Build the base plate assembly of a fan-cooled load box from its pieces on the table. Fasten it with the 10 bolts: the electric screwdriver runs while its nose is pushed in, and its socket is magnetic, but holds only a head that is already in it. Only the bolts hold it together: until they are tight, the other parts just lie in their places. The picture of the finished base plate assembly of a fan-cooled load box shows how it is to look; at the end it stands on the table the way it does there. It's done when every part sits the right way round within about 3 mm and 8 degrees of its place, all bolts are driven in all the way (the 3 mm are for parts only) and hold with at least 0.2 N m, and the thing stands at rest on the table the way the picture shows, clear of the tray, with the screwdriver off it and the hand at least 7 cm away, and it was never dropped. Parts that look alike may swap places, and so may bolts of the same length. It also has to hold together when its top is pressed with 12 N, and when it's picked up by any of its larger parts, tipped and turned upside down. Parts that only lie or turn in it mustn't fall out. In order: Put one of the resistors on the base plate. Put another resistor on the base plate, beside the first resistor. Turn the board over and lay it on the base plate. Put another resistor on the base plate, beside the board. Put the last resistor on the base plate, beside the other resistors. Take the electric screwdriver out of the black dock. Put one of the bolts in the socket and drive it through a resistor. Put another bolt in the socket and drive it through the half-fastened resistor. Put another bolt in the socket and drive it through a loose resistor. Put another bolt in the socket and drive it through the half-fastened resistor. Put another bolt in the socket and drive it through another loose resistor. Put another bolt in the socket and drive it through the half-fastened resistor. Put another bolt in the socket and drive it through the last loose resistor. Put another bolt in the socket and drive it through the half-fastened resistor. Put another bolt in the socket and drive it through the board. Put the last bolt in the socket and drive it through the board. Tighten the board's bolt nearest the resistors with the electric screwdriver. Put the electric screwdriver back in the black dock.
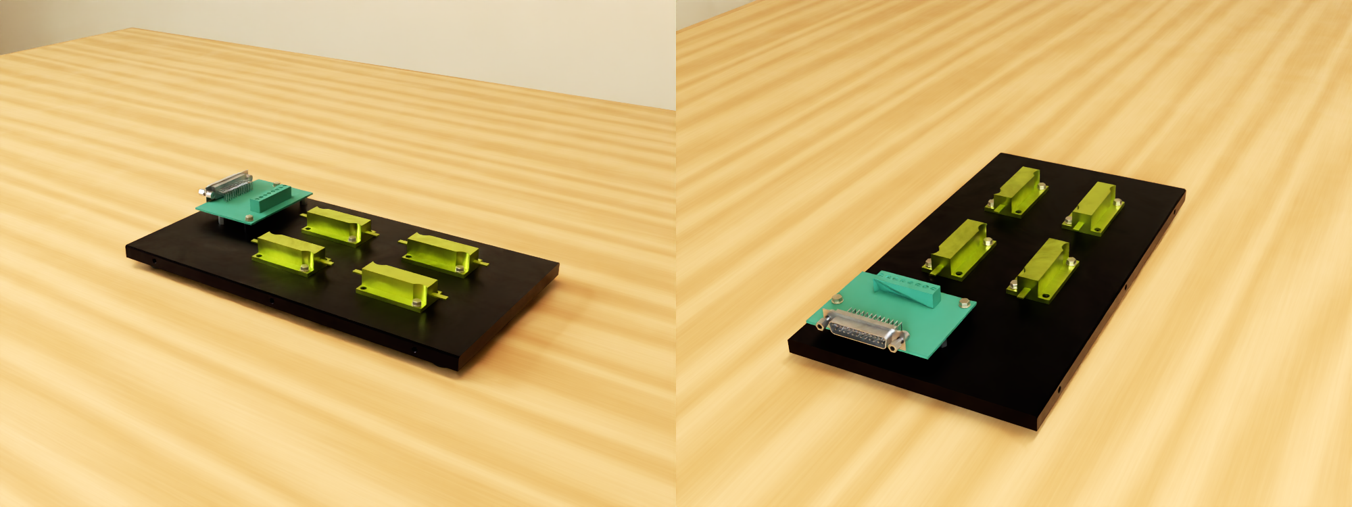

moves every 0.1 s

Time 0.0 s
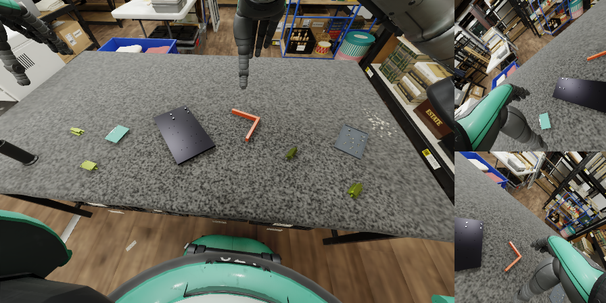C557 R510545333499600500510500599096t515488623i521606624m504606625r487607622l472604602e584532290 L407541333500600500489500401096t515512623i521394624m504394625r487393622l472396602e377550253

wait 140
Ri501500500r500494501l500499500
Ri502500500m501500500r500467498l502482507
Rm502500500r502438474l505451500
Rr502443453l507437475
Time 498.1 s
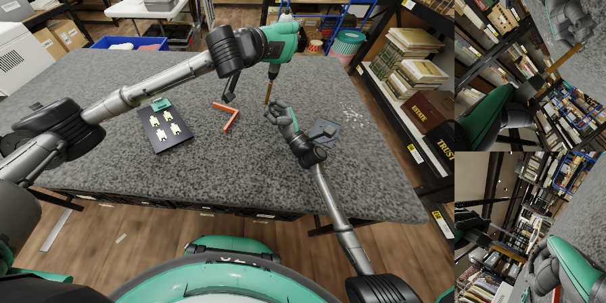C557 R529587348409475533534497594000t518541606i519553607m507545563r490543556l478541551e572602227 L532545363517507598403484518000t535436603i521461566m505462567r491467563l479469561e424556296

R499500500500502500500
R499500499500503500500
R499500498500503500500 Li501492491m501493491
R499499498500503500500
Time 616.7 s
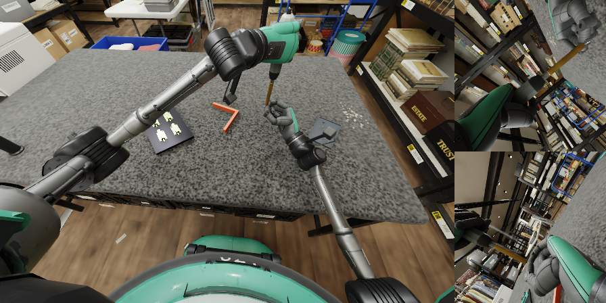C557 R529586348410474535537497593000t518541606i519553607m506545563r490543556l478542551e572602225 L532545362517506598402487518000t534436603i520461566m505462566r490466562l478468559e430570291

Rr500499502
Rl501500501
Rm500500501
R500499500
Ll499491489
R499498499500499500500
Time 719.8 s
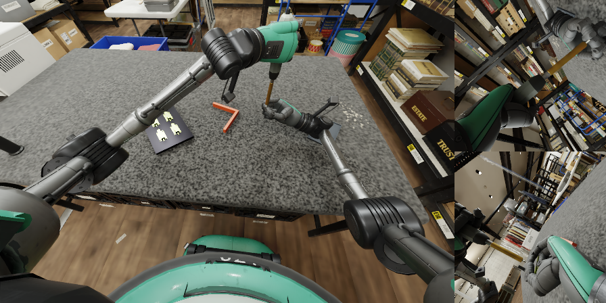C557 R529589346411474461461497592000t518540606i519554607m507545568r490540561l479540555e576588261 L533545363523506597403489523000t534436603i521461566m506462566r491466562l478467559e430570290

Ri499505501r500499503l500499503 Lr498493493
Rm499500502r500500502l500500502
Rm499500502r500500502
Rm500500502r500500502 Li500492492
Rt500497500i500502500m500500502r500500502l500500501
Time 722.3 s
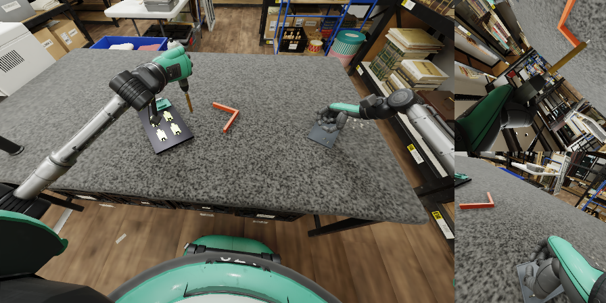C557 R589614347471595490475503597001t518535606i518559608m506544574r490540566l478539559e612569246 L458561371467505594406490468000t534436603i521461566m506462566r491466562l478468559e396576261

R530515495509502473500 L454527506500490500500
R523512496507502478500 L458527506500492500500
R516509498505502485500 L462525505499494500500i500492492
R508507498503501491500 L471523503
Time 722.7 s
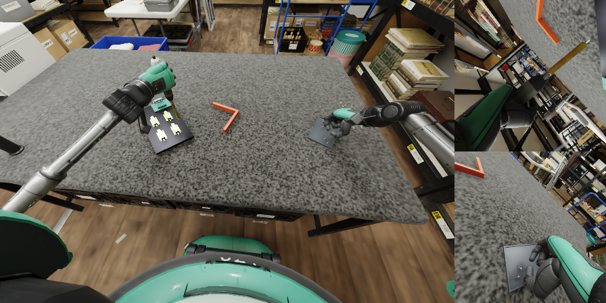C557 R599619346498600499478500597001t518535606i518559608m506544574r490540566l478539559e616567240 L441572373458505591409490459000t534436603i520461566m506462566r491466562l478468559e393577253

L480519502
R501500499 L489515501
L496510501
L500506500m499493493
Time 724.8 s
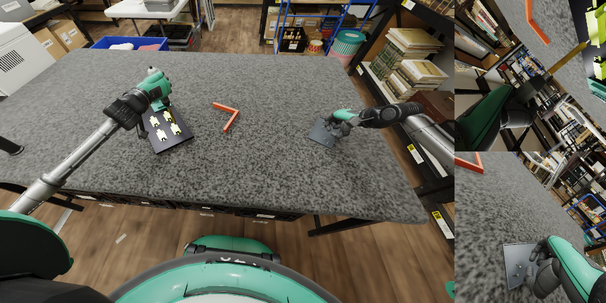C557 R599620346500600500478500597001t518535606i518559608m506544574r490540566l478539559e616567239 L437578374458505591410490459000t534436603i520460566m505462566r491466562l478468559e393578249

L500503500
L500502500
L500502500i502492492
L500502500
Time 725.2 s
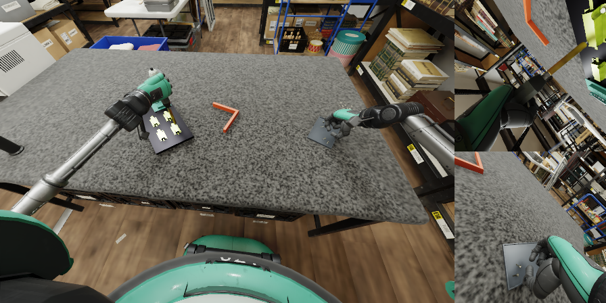C557 R599620346500600500478500597001t518535606i518559608m506544574r490540566l478539559e616567239 L437579374458505591410490459000t534436603i520461566m505462566r491466562l478468559e394579249

L500502500
L500502500
L500502500i501492492l500493490
L500502499r499493493
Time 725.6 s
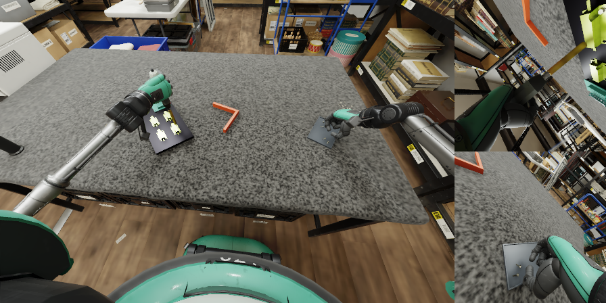C557 R599620346500600500478500597001t518535606i518559608m506544574r490540566l478539559e616567239 L437580375458505591410490459000t535436603i521461566m505462566r491466562l478468559e394580249

L500502499
hold
Li500492492
hold
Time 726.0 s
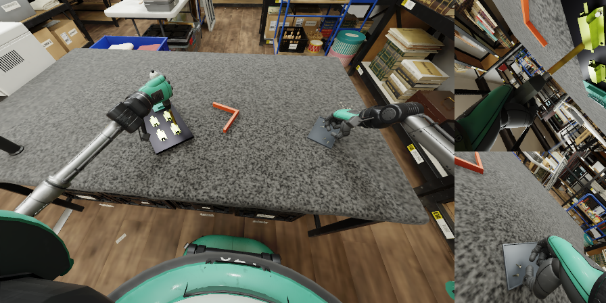C557 R599620346500600500478500597001t518535606i518559608m506544574r490540566l478539559e616567239 L437581375458505591410490459000t534436603i520461566m505462566r490466562l478468559e394580248

hold
hold
L500500500
hold
L500501500
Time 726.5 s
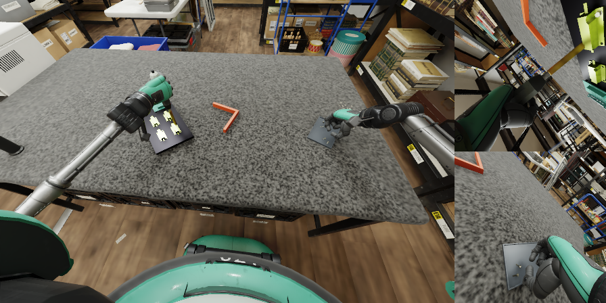C557 R599620346500600500478500597001t518535606i518559608m506544574r490540566l478539559e616567239 L437581375458505591410490459000t534436603i520460566m505462566r490466562l478468559e394580249

L500501500
L500502500
L500502501
L499502501
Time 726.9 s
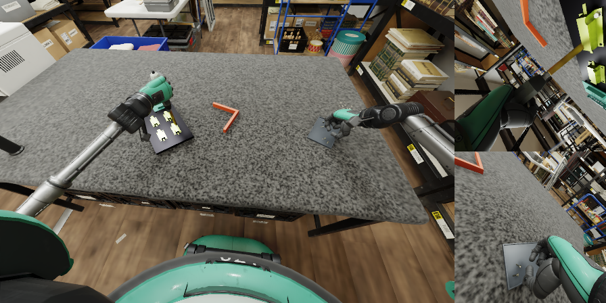C557 R599620346500600500478500597001t518535606i518559608m506544574r490540566l478539559e616567240 L437582375458506591410490459000t534436603i520461566m505462566r490466562l478468559e394580249

L498504501
L498505501
L498506501
L498505501
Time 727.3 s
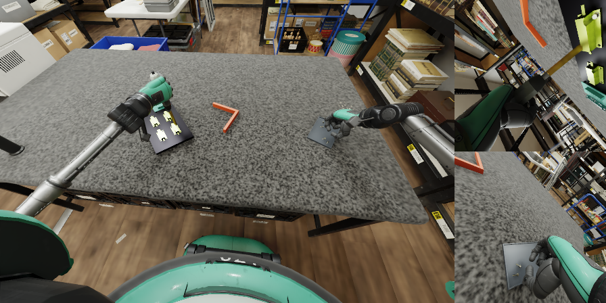C557 R599620346500600500478500597001t518535606i518559608m506544574r490540566l478539559e616567240 L436583375458507591409490459000t534436603i520460566m505462566r490466562l478468559e394580249

Li501492493
Ll499491489
hold
hold
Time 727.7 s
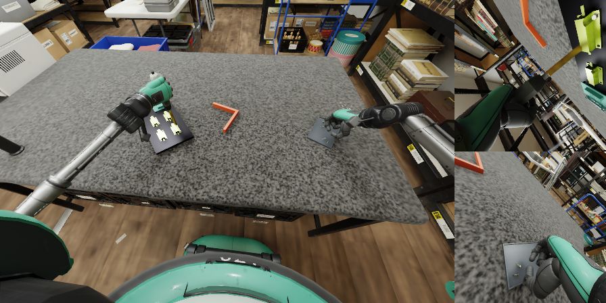C557 R599620346500600500478500597001t518535606i518559608m506544574r490540566l478539559e616567240 L436583375458507591409490459000t534436603i520460566m505462566r490466562l477467559e394580249

Li502492492
Ll500491489
L499504500
L499505500
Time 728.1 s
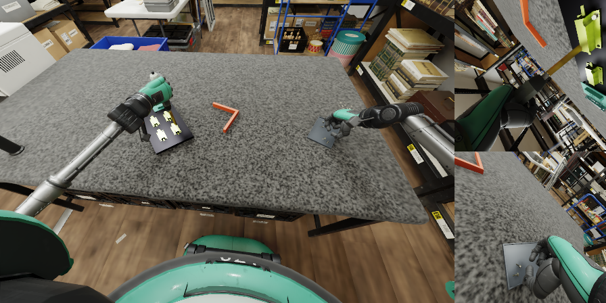C557 R599620346500600500478500597001t518535606i518559608m506544574r490540566l478539559e616567240 L436583375458507590409490459000t534436603i521460566m505462566r490466562l478467559e394580249

hold
hold
Li501492492
hold
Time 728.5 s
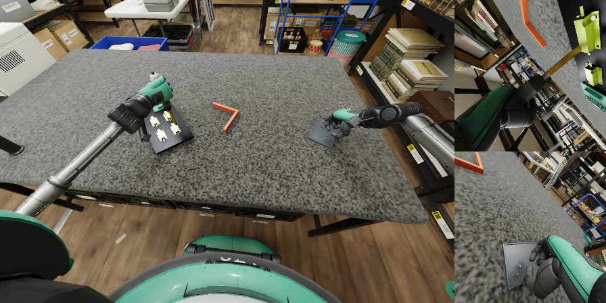C556 R600615349500600500478500598001t518535606i518559608m506544574r490540566l478539559e616563243 L437579379458507591409491459000t534436603i521461566m505462566r490466562l478467559e395576253

Lm501492494
hold
L499505501
Li500492492
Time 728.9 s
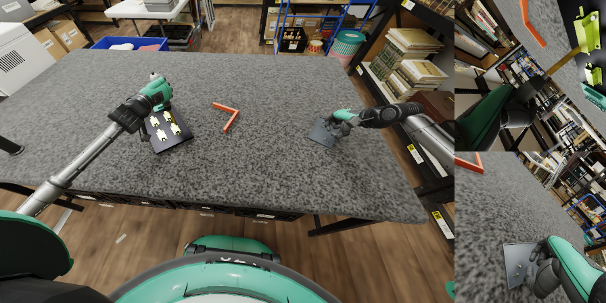C556 R600615349500600500478500598001t518535606i518559608m506544574r490540566l478539559e616563243 L437579379458507591409491459000t534436603i521460566m506461566r490466562l478467559e395576253

Lm500493493
hold
L499505500m499493493
hold
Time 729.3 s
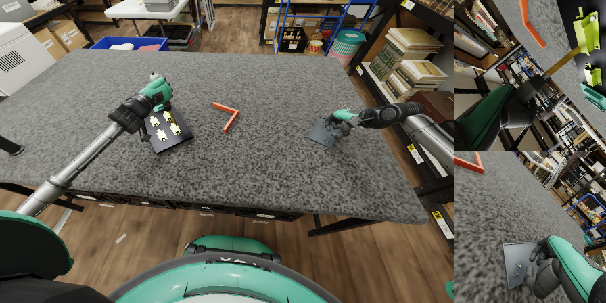C556 R600615349500600500478500598001t518535606i518559608m506544574r490540566l478539559e616563243 L437579379458507591409490459000t534436603i520460566m506462566r490466562l478467559e395576253

hold
hold
Li501492492l500491488
hold
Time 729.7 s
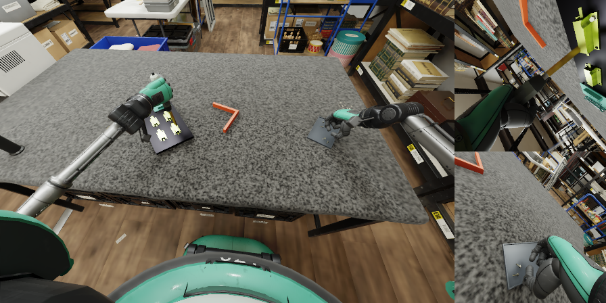C556 R600615350500600500478500598001t518535606i518559608m506544574r490540566l478539559e616563243 L437579379458507591409491459000t534436603i520460566m505462566r490466562l478467559e395576253

L499505500
Lr500493493
hold
L500505501i502492492m500493492
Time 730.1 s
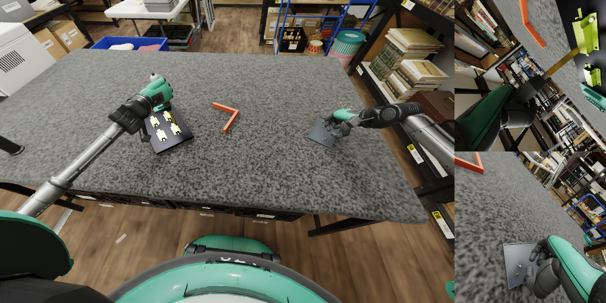C556 R600615350500600500478500598001t518535606i518559608m506544574r490540566l478539559e616563243 L437579379458507591409491459000t534436603i520460566m505462566r491466562l478467559e395576253

hold
hold
L499505500l499491488
hold
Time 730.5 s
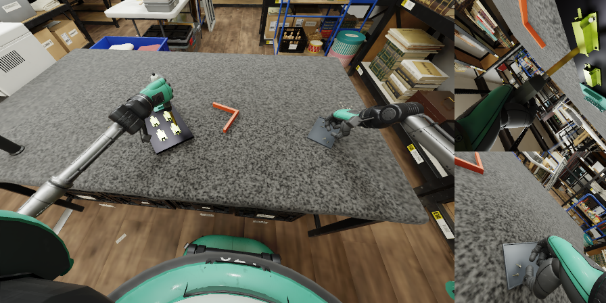C556 R600615350500600500478500598001t518535606i518559608m506544574r490540566l478539559e616563243 L437580379458507591409490459000t534436603i521461566m505462566r491466562l478467559e395576253

hold
hold
hold
R498502500 Li500491493r499493493
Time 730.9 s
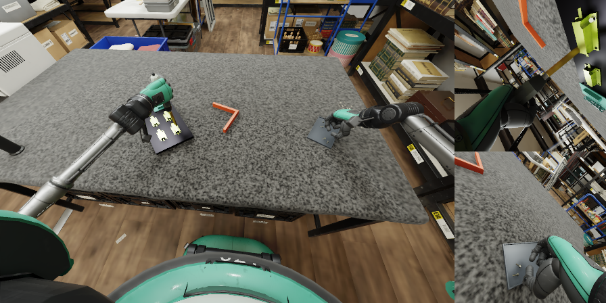C556 R600615350500600500478500598001t518535606i518559608m506544574r490540566l478539559e616563243 L437580379458507590409490459000t535436603i521461566m505462566r491466561l478468558e395576253

R497504500500498500500 Lm500492493
R494509498500497500500 L499506500
R493513496500496500500 Ll500491489
R493515496499496500500 L499505501
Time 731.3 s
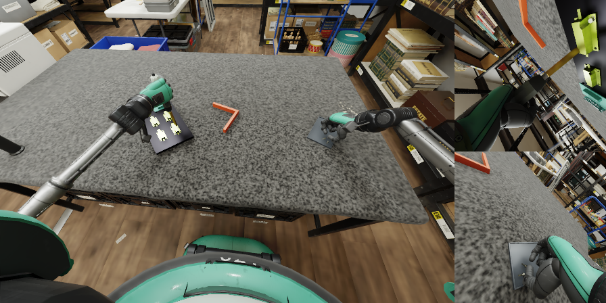C556 R598619348499600500474500596001t518535606i518559608m506544574r490540566l478539559e616564243 L437580379458507591409490459000t534436603i520460566m505462566r491466562l478468558e395576253

R495513498
R497509500
R498507501
Lm500492493
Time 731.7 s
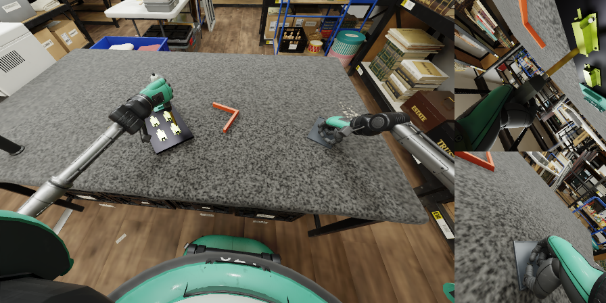C556 R597623348499600499472500596001t518535606i518559608m506544574r490540566l478539559e615565243 L437580379458507591409490459000t534436603i520460566m505462566r491466562l478468559e395576253

hold
Li502492492
hold
hold
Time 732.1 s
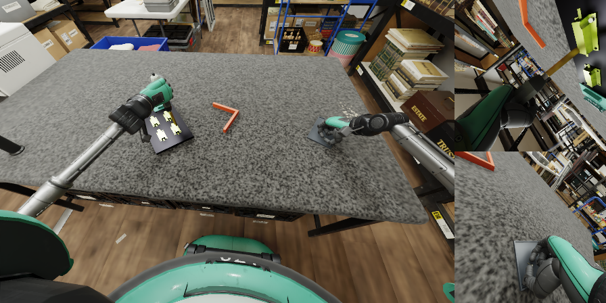C556 R597623348499600499473500596001t518535606i518559608m506544574r490540566l478539559e615565243 L437580379458507591409490459000t534436603i521461566m505462566r491466562l478468559e395576253

L499506500
R500501501
R499502501
R499502502
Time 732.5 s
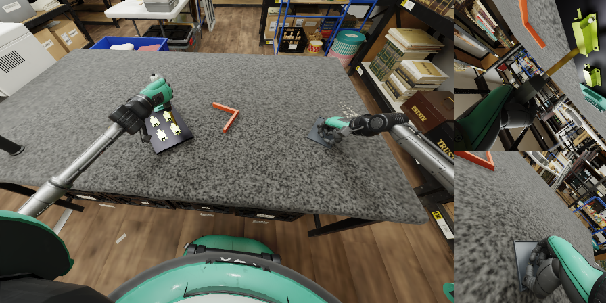C556 R596623348499600499473500596001t518535606i518559608m506544574r490540566l478539559e615565243 L437580379458507591409491459000t534436603i521461566m505462566r491466562l478468559e395576253

R499502501 Lr499493493
R500502501 Li500492493
hold
R500502500t500502500i500498500
Rt500501499i500498499m500500499
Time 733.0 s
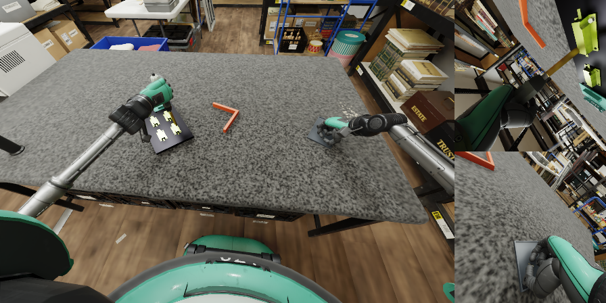C556 R597624349499600500473500596000t518536606i519559608m506544574r490540566l478539559e614566243 L437580379458507591409491459000t534436603i520460566m505462566r490466562l478468559e395576253

Rt500503498i500496498m500500497r500500497l501500497 L500505501
hold
Rm500500497r500500497 Ll500491489
R500501501t500501500i500499500m500500497r500500497l501501497 L499505500502500501500
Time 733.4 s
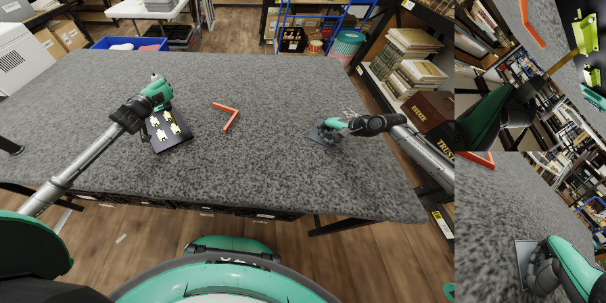C556 R597624348499600499473500596000t518538604i519555606m506544571r490540563l479539557e614566243 L437580379458507591409490459000t534436603i520460566m505462566r490466562l478467559e395576253

Rt500501500m500500497r500500497 Li501492492
Ri500499500m500500497r500500497
Rt500501500i500499501m500500497r500501498l500501498
Rt500501500m500500497
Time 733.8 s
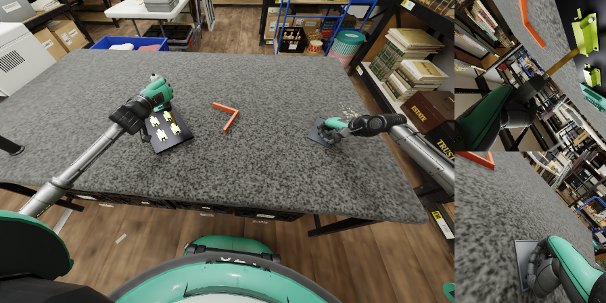C556 R597624348499600499473500596000t518539605i519554606m506544567r491540559l479540554e614566243 L437580379458507591409491459000t534436603i520460566m505462566r490466562l478467559e395576253

Rt500502500i500499501r499501499
R500502500i500499500m500501498r499501499l500501499
Li502492492
Rt500502500i500498500r500501499
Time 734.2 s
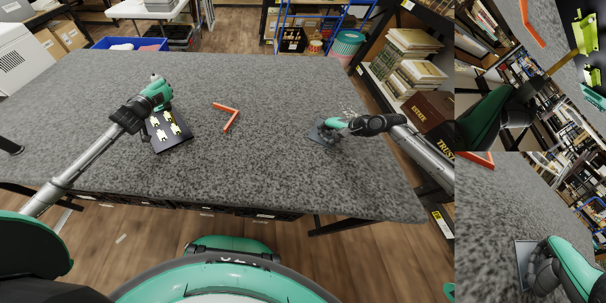C556 R597624349499600500473500596000t518540605i519554606m506545565r490541558l479542553e614566243 L437580379458507591409491459000t534436603i520461566m505462566r490466562l478467559e395576253

Rr500501499
hold
R500502500
hold
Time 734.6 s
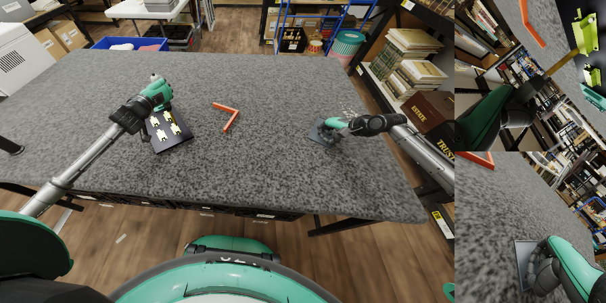C556 R597624349499600500473500596000t518540605i519554607m506545565r490542558l479542552e614566243 L437580379458507591409491459000t534436603i521461566m505462566r490466562l478467559e395576253

Rt500502499
Li501492493
hold
Re492512498
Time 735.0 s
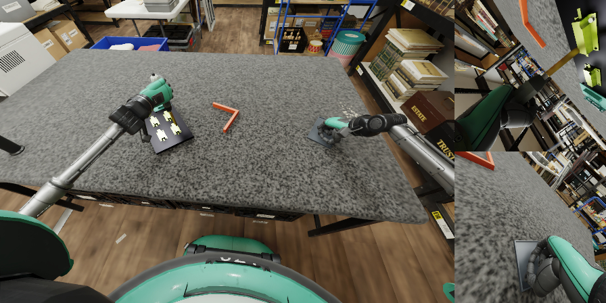C556 R597624349499600500473500596000t518540605i519554607m506545565r490542558l479542552e614566243 L437580379458507591409491459000t534436603i521461566m505462566r490466562l478467559e395576253

Li500492492
hold
hold
R500501501
R499501501
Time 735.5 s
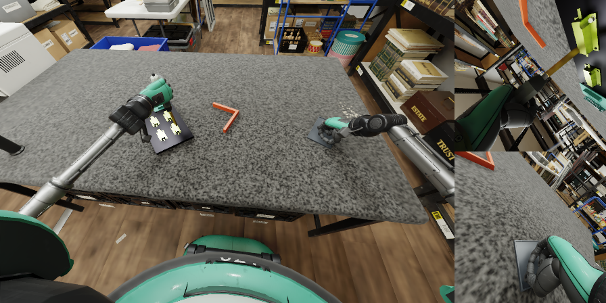C556 R597624349499600500473500596000t518540605i519554607m506545565r490542558l479542552e613569243 L437580379458507591409491459000t534436603i520460566m505462566r490466562l478467559e395576253

R499500501i500497499
hold
R500500501
Rt500503499
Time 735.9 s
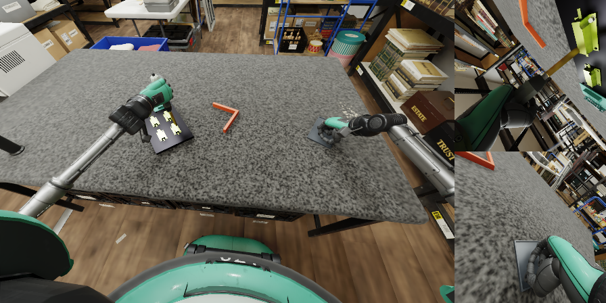C556 R597624348499600499473500596000t518540605i519553607m506545565r490542558l479542552e612569243 L437580379458507591409491459000t534436603i520460566m505462566r490466562l478467559e395576253

hold
hold
Li501492492
hold
hold
hold
hold
Lr500493493
Li502492492
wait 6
Li501492493
hold
hold
Li500492493
hold
Lr499493493
hold
Li501492492m500493493l499491489
hold
hold
hold
hold
R500499501
R500497501500499500500
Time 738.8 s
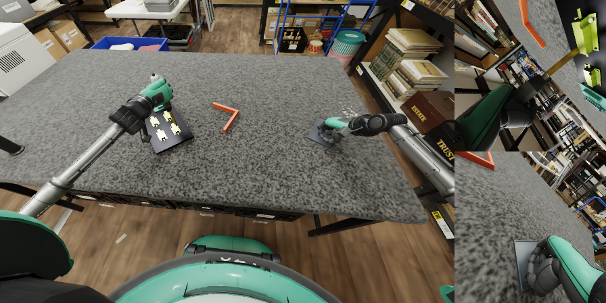C556 R597624349499600499473500596000t517540606i519553607m506545565r490542558l479542552e612569243 L437580379458507591409491459000t534436603i520460566m505462566r491466562l477467559e395576253

R499495501500496500500
R499494502500490500500i501497498
R499495503500483500500
R498497505500476500500 Ll500491488
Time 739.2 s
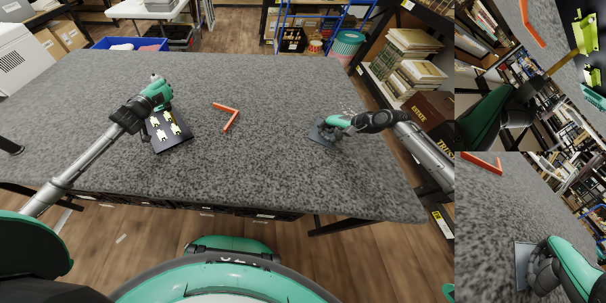C556 R596621349500600500460500592000t517540606i519553607m506545565r490542558l479542552e613568245 L437580379458507591409491459000t534436603i520460566m505462566r491466562l477467559e395576253

R497498507500470500500
R497499507500467500500
R497500507500468500500
R498502506500471500500 Lr499493493
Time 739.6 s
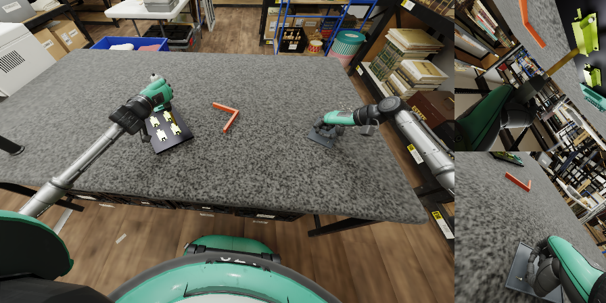C556 R595621351499600500426500567000t517540606i519553607m506545565r490542558l479542552e608567255 L437580379458507591409491459000t534436603i520460566m505462566r491466562l478467559e395576253

R498504505500477500500 Li502492492
R499506503500486500500
R500506502500493500500
R500505501t501502499
